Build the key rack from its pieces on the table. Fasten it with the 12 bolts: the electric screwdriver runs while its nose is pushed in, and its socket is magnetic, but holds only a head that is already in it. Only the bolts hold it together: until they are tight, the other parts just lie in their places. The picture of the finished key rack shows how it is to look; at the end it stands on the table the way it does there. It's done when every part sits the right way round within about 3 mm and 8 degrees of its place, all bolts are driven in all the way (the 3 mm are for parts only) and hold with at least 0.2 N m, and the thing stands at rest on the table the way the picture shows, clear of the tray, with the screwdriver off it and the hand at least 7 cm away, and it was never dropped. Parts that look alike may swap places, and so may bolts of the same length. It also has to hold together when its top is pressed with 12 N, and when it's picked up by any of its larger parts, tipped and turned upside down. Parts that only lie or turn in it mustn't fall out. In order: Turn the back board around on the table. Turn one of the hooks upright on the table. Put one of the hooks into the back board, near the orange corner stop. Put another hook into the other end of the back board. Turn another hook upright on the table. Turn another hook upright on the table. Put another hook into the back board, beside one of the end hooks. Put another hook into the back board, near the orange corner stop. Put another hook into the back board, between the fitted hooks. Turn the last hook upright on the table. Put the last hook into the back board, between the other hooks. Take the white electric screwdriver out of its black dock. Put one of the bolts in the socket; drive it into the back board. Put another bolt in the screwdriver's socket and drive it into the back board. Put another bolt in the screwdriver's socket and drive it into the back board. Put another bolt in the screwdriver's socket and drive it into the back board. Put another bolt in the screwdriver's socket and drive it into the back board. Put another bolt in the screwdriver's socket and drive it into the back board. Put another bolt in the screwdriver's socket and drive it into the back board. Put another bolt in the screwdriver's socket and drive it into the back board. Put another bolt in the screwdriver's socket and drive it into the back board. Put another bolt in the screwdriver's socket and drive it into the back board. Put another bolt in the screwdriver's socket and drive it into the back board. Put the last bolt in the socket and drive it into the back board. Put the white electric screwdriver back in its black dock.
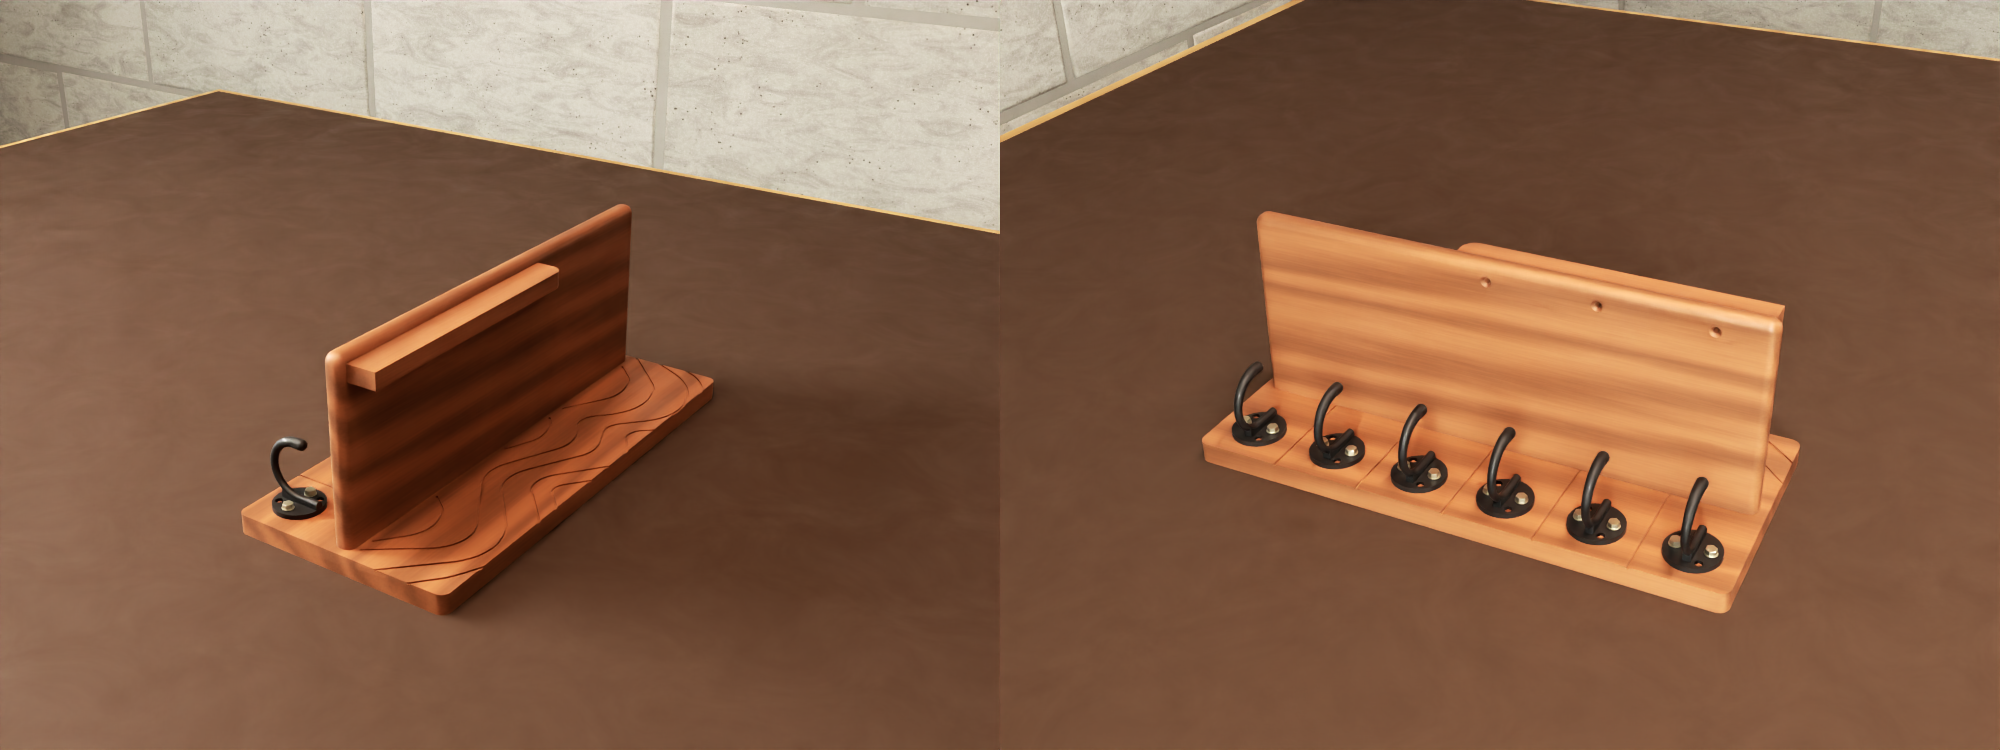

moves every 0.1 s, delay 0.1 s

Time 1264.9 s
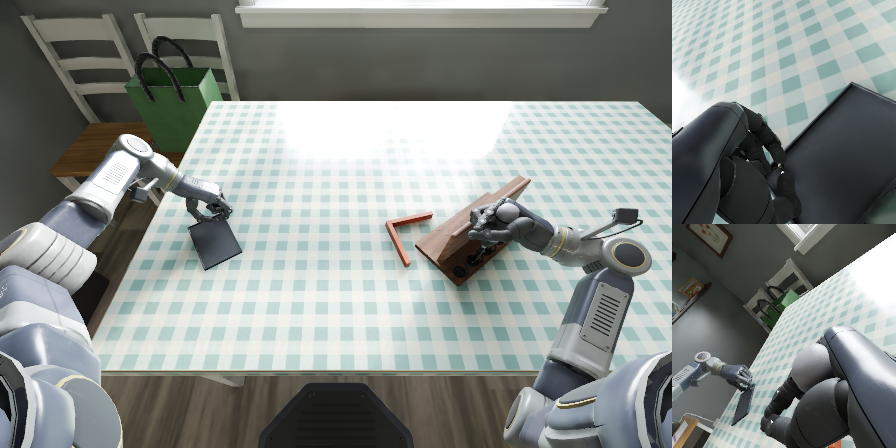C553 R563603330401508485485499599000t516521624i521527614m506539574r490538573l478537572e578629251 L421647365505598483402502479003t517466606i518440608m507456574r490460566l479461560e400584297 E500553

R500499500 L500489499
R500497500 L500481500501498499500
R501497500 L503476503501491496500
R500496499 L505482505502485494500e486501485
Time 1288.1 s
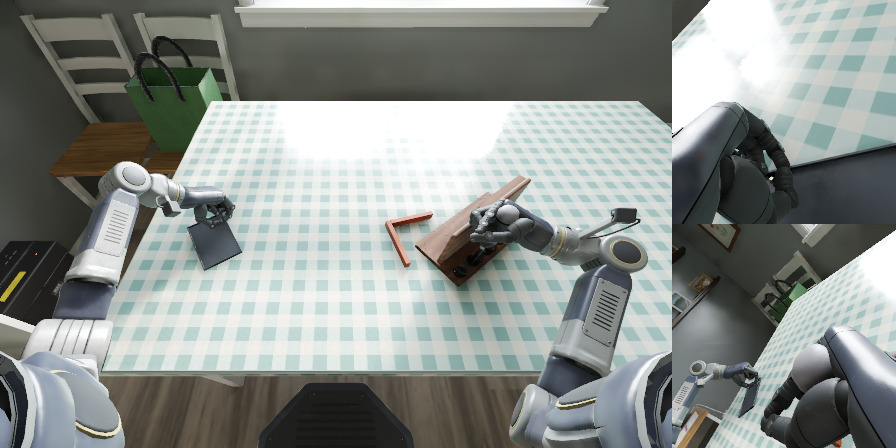C553 R564604329402506480480499598000t516521624i521527614m506539574r490538573l478537572e580628251 L427646363514598490433502426000t517460606i519449608m507456567r490459559l479460554e402610275 E500553

hold
hold
hold
hold
hold
hold
hold
hold
Ri503486487
hold
hold
hold
hold
hold
hold
hold
hold
hold
Rt509527492
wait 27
L500501500500498500500
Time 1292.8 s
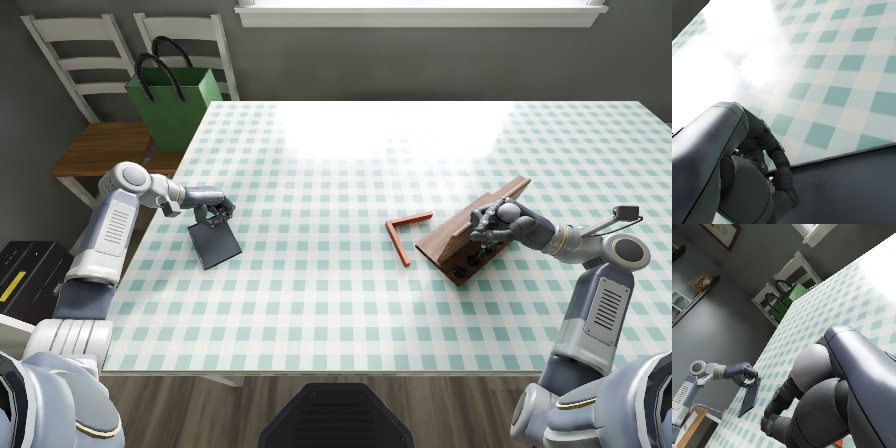C553 R563603329402507480480498598000t516521624i521527614m506539574r490538573l478537572e580628252 L427646363514598490433502426000t517460606i519449608m507456567r490459559l479460554e402610275 E500553

L500503501500495500500
L501504500500495500500e499501497
L501503499
L500502499
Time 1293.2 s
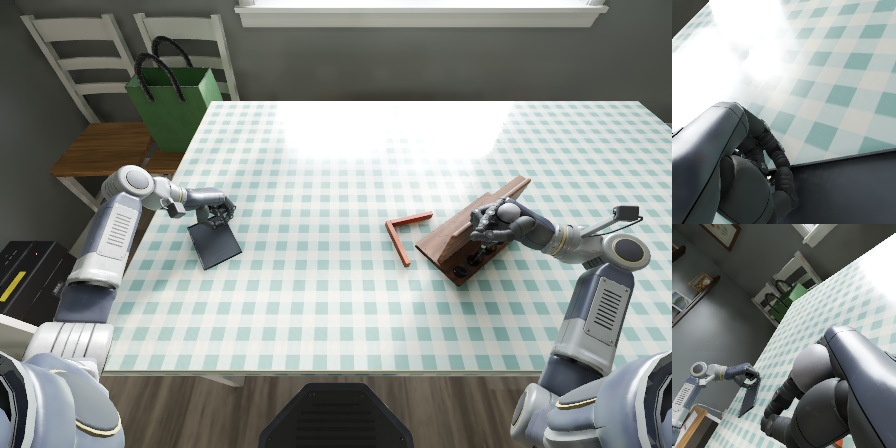C553 R563603329402507480480498598000t516521624i521527614m506539574r490538573l478537572e580628252 L427648363515598490437501422000t517460606i519449608m507456567r490459559l479460554e402610274 E500553

L499501500
L498500502
L496499504
L494499504
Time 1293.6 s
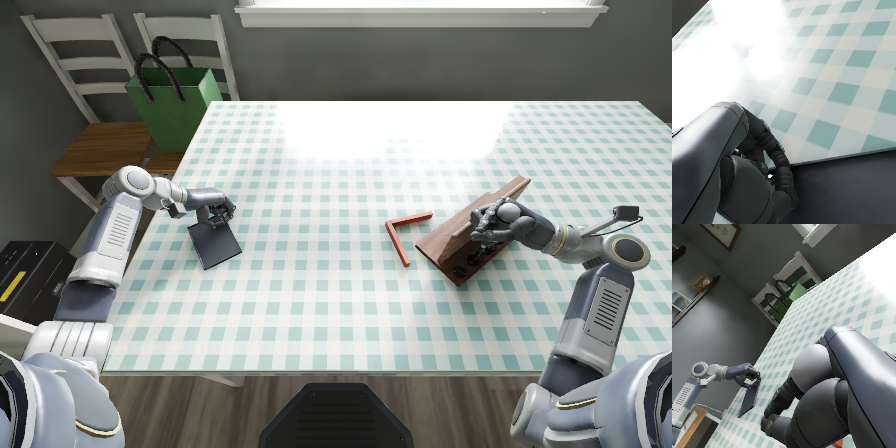C553 R563603329402507480480498598000t516521624i521527614m506539574r490538573l478537572e580628252 L426648364515598490437502422000t517460606i519449608m507456567r490459559l479460554e402610274 E500553

L495500503
L496500502
L495500503
L495500503
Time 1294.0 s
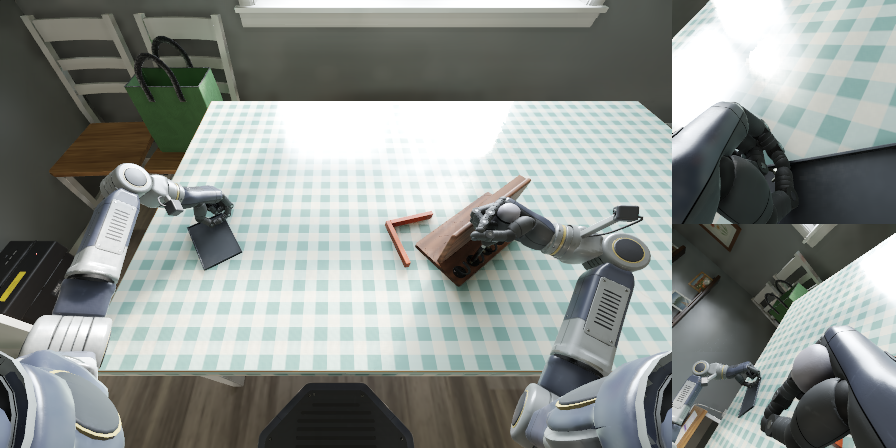C553 R563603329402507480480498598000t516521624i521527614m506539574r490538573l478537572e580628252 L424649366515598490437502422000t517460606i519449608m507456567r490459559l479460554e402609276 E500553

L495500502
L496499501
L498496500
L500493500t500499499i500501499m500500501r500500501l500500501
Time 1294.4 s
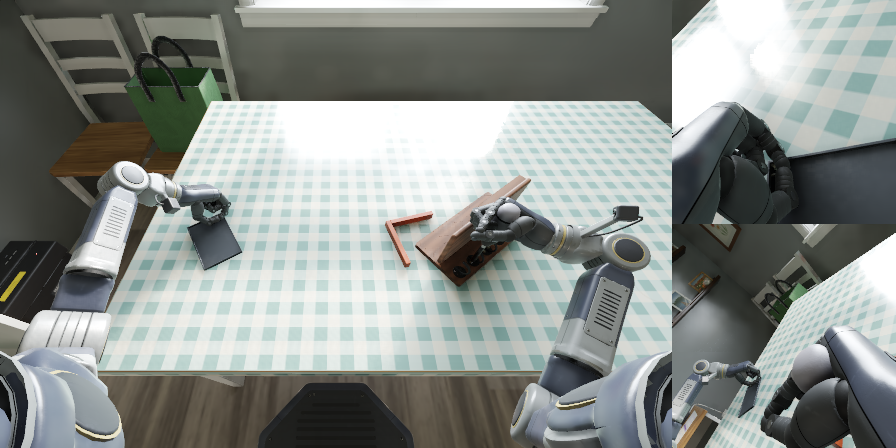C553 R563603329402507480480498598000t516521624i521527614m506539574r490538573l478537572e580628252 L422648367515598490437502422000t517460606i519449608m507456567r490459559l479460554e401608277 E500553

L500492499t500502500i499496500m500501503r500500502l500501503
L500495499t500505500i499491500m500502504
Lt500505501m500502504r500502504l500500503
Lm499500502l500500503
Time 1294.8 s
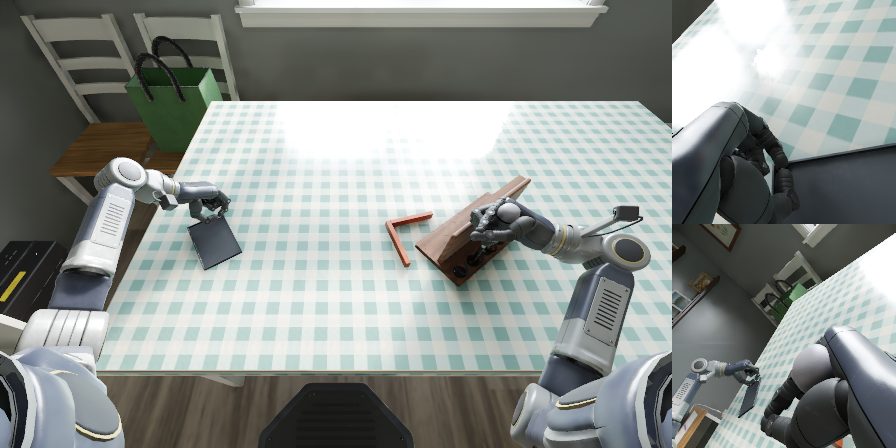C553 R563603329402507480480498598000t516521624i521527614m506539574r490538573l478537572e580628252 L422646367515598490437502422000t517462606i519445608m507457570r490459561l479461556e401607278 E500553

Lt500502500m499499502r500501503l500500502
L500499499i500499500
Lm500499502r500499501l500500501
Lr500499501
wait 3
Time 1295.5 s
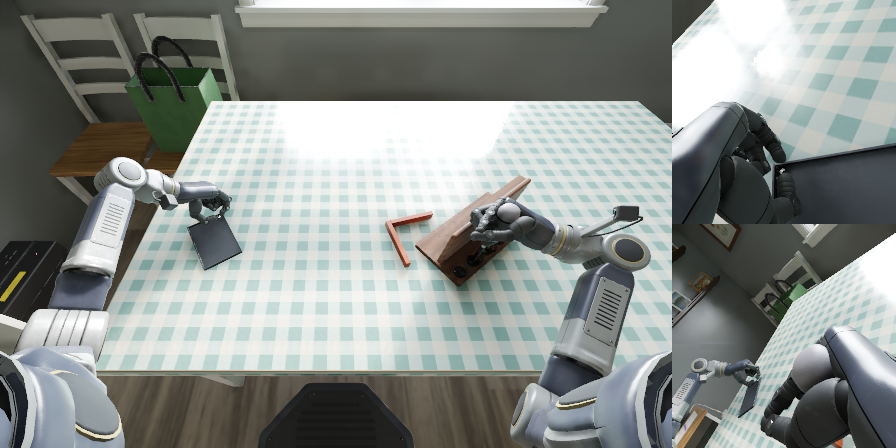C553 R563603329402507480480498598000t516522624i521527614m506539574r490538573l478537572e580628252 L422646367515598490437502422003t517466606i518440608m506457574r490460566l478461560e401607278 E500553

hold
hold
hold
hold
hold
hold
Rt510527492
hold
hold
Rt509527492
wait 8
Ri503486488
hold
Ri503486487
Ri503485486
hold
hold
hold
hold
hold
Rt508527492
hold
L500497499
L500490499
L499482499501502499500
L496478501503507497500
L494483503504511496500
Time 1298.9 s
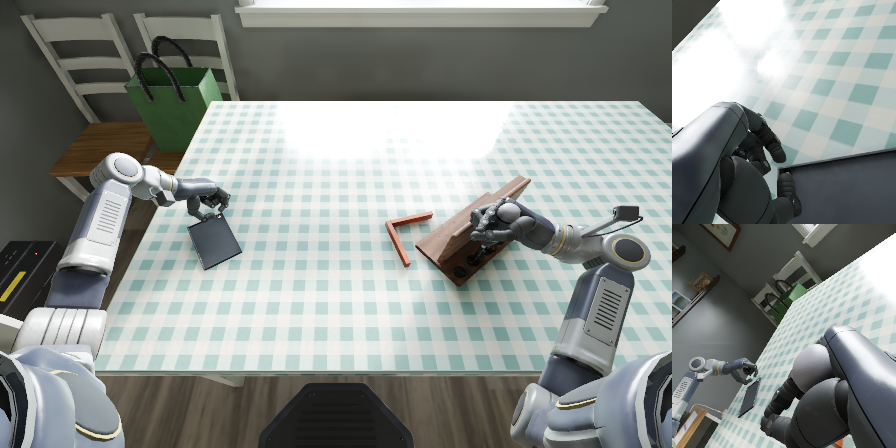C553 R563603329402507480480498598000t516522624i521527614m506539574r490538573l478537572e580628252 L422642367515598491436502423003t517466606i518440608m506457574r490460566l478461560e400606278 E500553

L493502504504512495500
L494519503504511496500
L497523501
L499517498501502499500
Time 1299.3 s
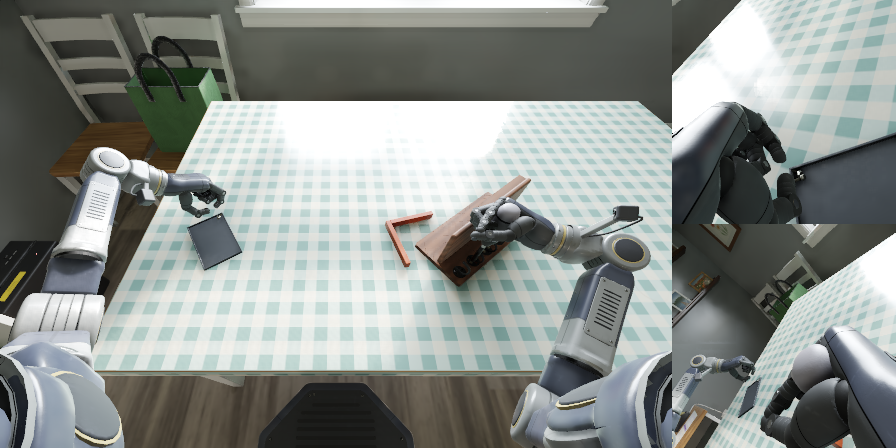C553 R563603329402507480480498598000t516522624i521527614m506539574r490538573l478537572e580628252 L420642369520598494425511435003t517466606i518440608m506457574r490460566l478461560e400603283 E500553

L500508498
hold
hold
hold
